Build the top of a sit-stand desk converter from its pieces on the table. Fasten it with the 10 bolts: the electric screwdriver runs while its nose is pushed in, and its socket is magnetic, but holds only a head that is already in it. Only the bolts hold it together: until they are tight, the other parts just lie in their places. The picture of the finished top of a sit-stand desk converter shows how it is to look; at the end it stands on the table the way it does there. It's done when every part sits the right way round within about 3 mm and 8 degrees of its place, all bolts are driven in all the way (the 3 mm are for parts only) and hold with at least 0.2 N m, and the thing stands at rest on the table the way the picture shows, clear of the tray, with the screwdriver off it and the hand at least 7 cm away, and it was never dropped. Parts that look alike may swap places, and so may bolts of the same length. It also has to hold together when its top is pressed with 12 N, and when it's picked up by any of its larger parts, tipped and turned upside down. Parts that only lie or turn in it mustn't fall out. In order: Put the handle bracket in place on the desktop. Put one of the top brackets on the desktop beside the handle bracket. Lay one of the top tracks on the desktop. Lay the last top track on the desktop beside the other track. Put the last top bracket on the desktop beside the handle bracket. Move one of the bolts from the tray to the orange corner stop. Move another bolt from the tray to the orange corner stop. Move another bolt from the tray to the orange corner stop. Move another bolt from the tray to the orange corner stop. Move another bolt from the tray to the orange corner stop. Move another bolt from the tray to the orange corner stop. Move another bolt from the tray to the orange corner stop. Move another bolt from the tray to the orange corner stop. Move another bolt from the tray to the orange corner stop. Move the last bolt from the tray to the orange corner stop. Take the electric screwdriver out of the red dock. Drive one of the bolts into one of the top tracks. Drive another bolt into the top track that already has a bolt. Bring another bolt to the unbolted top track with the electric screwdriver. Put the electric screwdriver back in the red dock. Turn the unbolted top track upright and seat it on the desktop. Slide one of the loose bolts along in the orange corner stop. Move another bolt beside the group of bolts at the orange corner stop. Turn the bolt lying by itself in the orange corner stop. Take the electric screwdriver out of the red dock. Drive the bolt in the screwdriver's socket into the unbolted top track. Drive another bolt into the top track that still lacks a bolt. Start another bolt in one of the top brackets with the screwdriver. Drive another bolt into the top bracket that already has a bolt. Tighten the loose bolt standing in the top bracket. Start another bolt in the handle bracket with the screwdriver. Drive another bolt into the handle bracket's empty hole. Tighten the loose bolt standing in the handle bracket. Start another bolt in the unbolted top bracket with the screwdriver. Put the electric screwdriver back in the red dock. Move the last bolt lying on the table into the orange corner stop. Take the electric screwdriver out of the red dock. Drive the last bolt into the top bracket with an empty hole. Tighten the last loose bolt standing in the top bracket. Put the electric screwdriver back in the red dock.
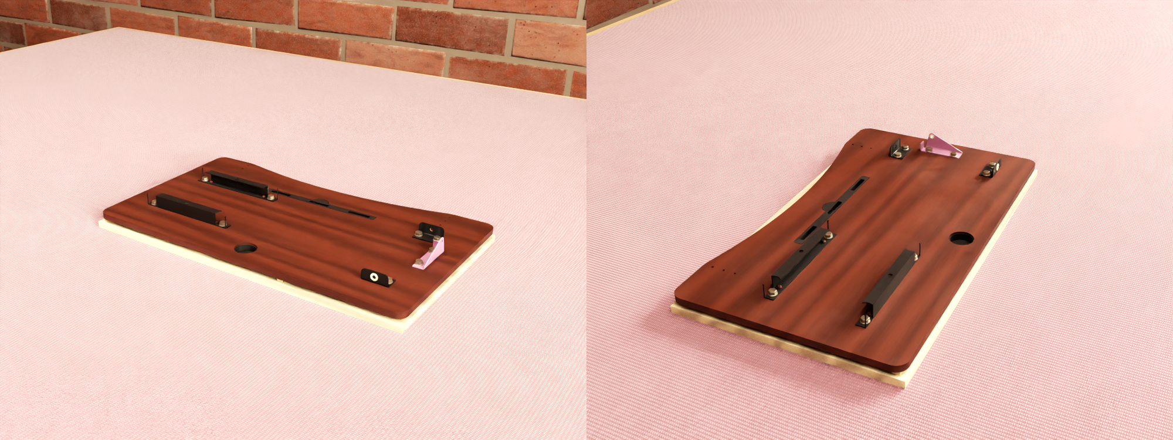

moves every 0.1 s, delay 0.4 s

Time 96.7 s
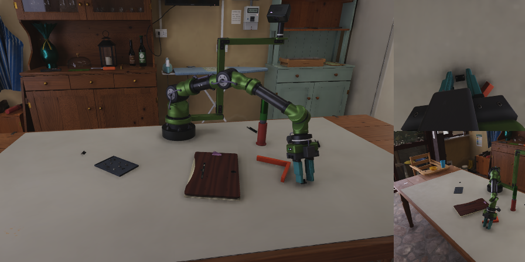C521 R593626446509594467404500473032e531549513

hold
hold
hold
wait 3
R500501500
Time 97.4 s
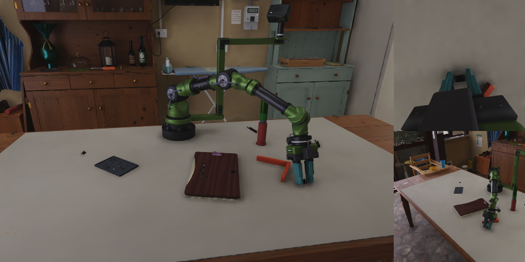C521 R593627446509594467404500473032e532549513

R500499500500500500488
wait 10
Re504499505
hold
hold
hold
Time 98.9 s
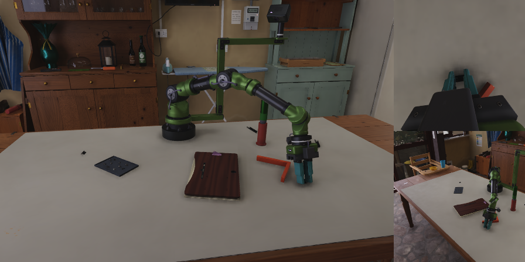C521 R593627446509594467404500473022e532549513

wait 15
R500498500
R500495500
R499490500500499500500
R497487501500497500500
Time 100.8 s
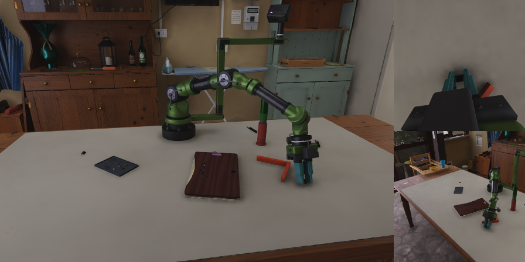C521 R593627446509594467404500473022e533549514

R493486501500494500500
R488487502500491500500
R484489503500487500500
R481492503500484500500
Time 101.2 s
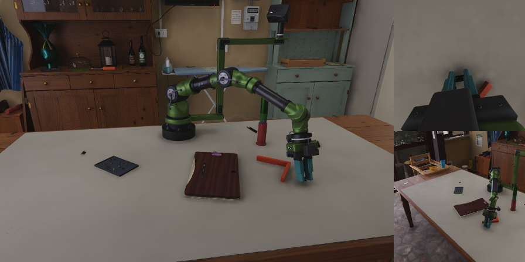C521 R593624446510594467404500472022e532547515

R479494503500483500500
R479495504501483500500
R479497505501483501500
R479498505500483501500
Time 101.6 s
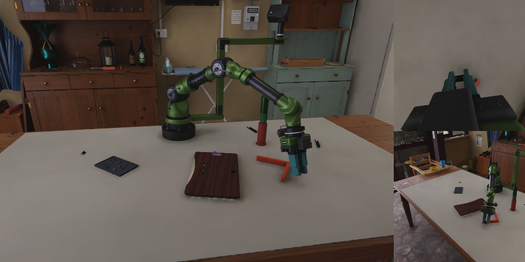C521 R587619447515594468410500456022e526538515

R479499505500482500500
R478500505500482500500
R477502504500483500500
R478502504500483500500
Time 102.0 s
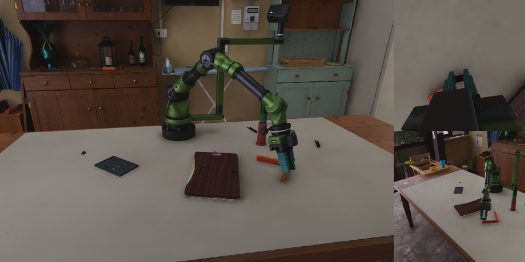C521 R578617450522594474425499434022e515529512

R479504504501483500500
R479505504501483500500
R480508504500484500500
R483509503500487500500
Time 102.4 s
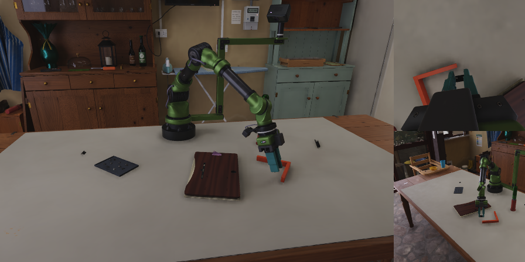C521 R568617452529594480445499417022e504525510

R487511503500490500500
R492512502500493500500
R496510501
hold
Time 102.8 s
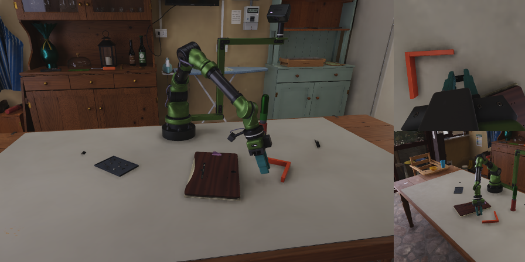C521 R559620454533594488467499406022e493524506

hold
hold
R500500500
hold
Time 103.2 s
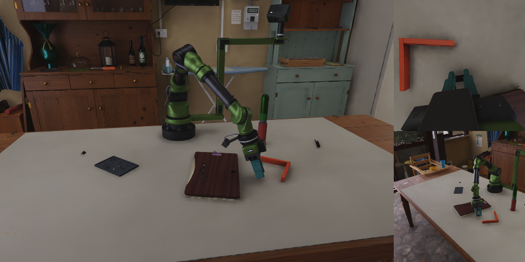C521 R556624454534594490475499403022e490526504

R500500500500499500500
hold
R500501500
R500505500
R500508500
R500507500
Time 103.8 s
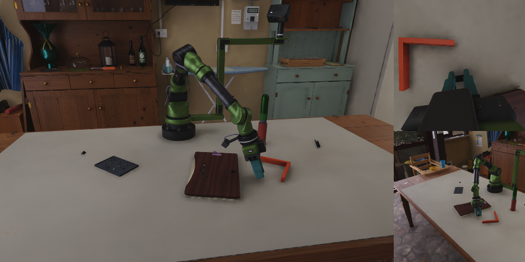C521 R556624454534594491476499403022e489527503

R500505500
hold
hold
hold
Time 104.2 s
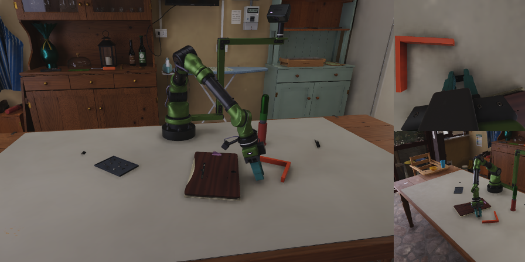C521 R556626454534594491476499403022e490528503

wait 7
R500500500500500500510
hold
hold
hold
R500500500
hold
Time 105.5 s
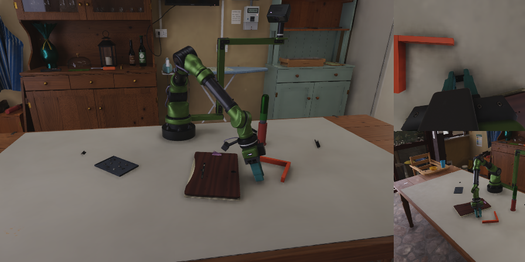C521 R556627454534594491476499403022e490528502

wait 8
R500499500
R500494500
R500490500500500501500
R499490500501500502500
R499492500501500504512
R497495500502500507500
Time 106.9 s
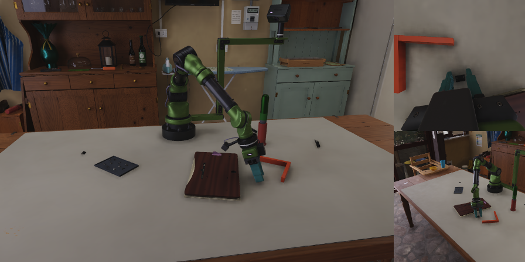C521 R556627454534594491476499403032e490528502

R496497501503500511500
R496498502503500513500
R496499502503500514500
R496499501503500513500
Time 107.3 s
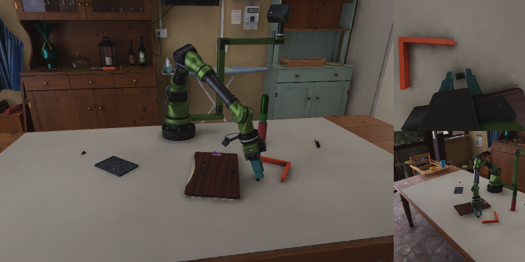C521 R556623454531595491476499403032e491526504

R497499501503500511500
R497499500502500507500
R498500500501500504500
R499500500500500502500
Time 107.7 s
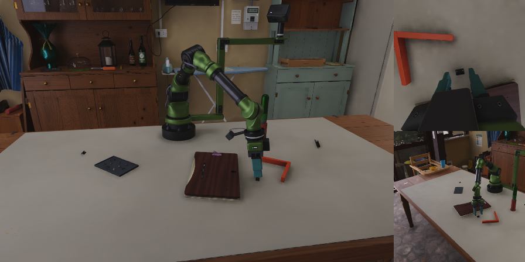C521 R554622455513599496476499403044e499527505

R500500500
hold
hold
hold
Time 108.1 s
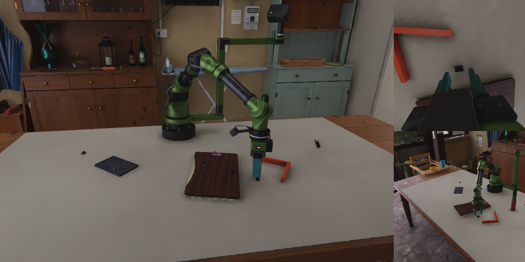C521 R553622455501600500476500403044e504530505

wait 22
R500502500500500500488
R501505500
R501508500
R501509500
R501508500
R500507500
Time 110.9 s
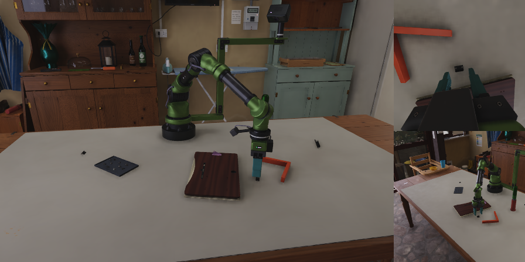C521 R553622455500600499476499403044e504530505

R500506500
R500506500
R500505500
hold
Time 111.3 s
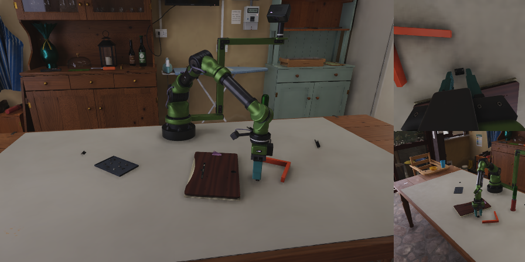C521 R553625455500600499476500403032e505532504

R500500500500500500488
R500500500
hold
hold
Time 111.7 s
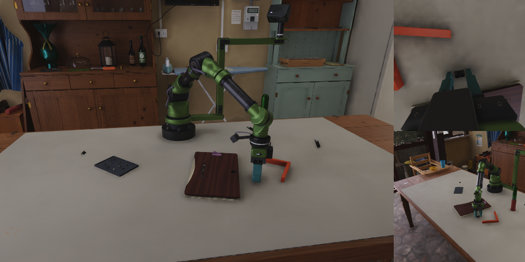C521 R553628455500600499476499403032e505533504

hold
hold
hold
hold
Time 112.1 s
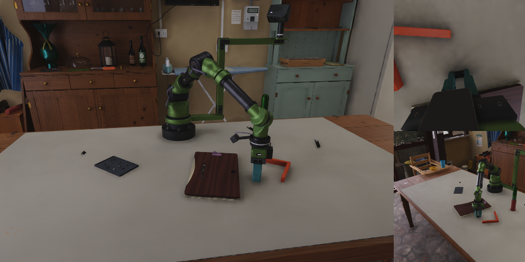C521 R553628455500600499476499403023e505533504

hold
Re507498505
hold
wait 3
R500498500
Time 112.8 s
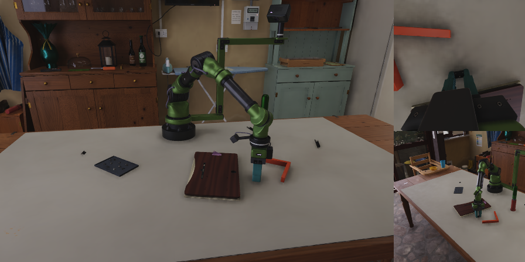C521 R553628455500600499476500403023e506532505

R500493500
R499489501
R495487504
R489487510500499500500
R483487515
R476488521500498500500
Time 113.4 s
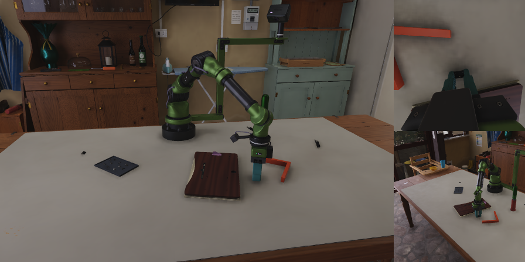C521 R553627455500600499476499403023e507532505

R469490527501497501500
R466492530501497501500
R465495531500498500500
R464497531500498500500
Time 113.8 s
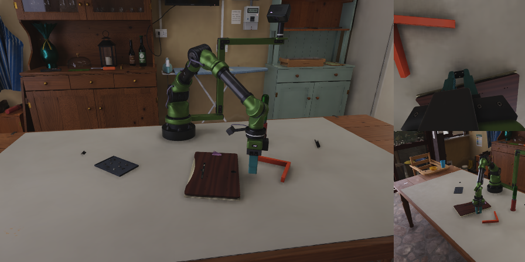C521 R549621459501600499477499403023e503525509

R463498531501497500500
R464499530501497500500
R466502529500497501500
R471504526500497501500
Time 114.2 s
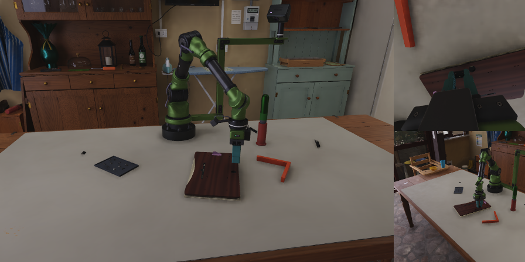C521 R535617472500600499481499402023e493513519

R476505522
R482505517501499500500
R489506511
R494505506
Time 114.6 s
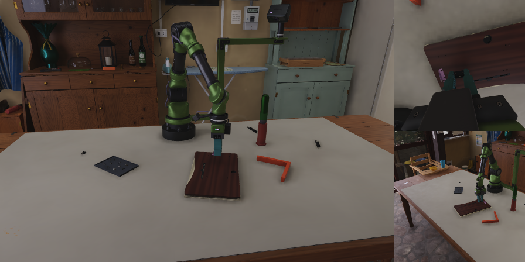C521 R519617486500600499485499401023e486505530

hold
hold
hold
hold
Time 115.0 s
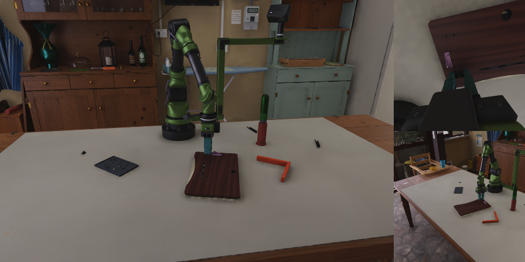C521 R511620493501600499487499401023e483502535

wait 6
R500503500
R500507500
R500508500
R500507500
R500506500
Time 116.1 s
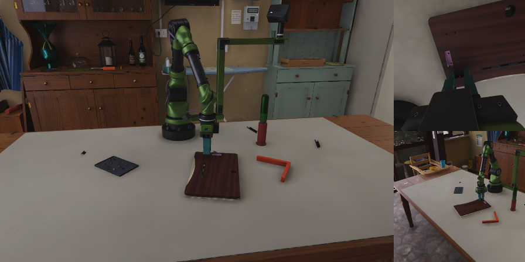C521 R511620494500600500487500401023e483502535

R500504500
R500502500
hold
R500501500
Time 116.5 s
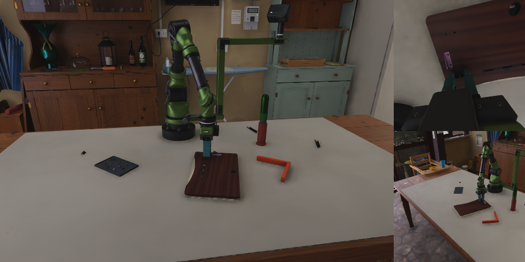C521 R511623494500600500487500401023e483504532

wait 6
R500501500500500500507
hold
hold
hold
hold
hold
R500499500
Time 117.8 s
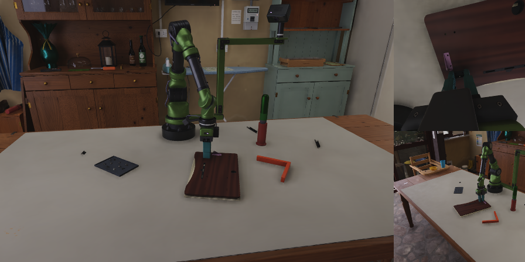C521 R511624494500600500487500401023e484504531

R500495500
R500490500500500500520
R500487500
R500485500
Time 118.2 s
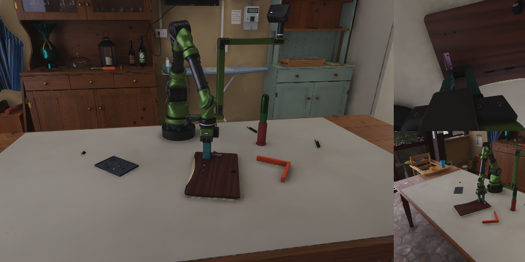C521 R511625494500600500487500401030e484504531

R500486500
R500489500
R500494500
hold
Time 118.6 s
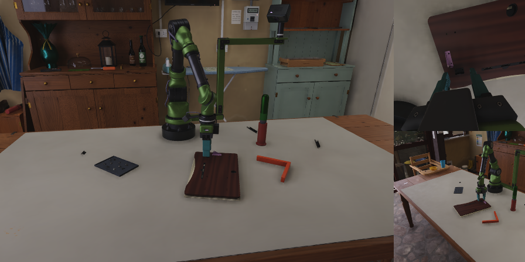C521 R511620494500600500487500401050e483503534

hold
R500500500
hold
hold
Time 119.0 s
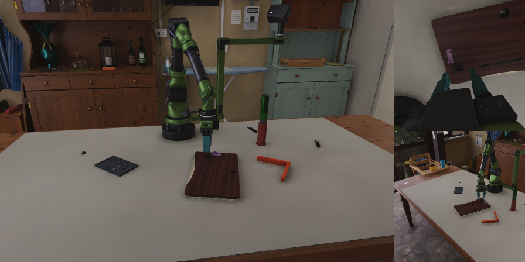C521 R511616494500600500487500401050e482501538

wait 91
R500494500
R500487500
R500477500
R501469501
R504460500500501500500
R507454500500502501500
R512452502500503501500
R516453504501505501500
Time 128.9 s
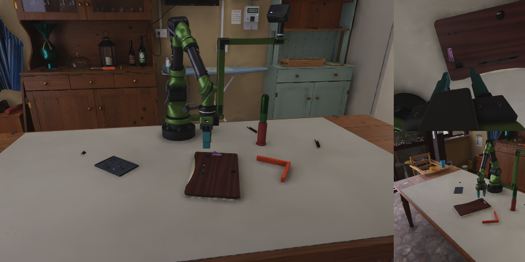C521 R511610494500600500487500401050e482500543

R520454506501506501500
R524455509500507501497
R528458513500509502500
R531462516501511502507
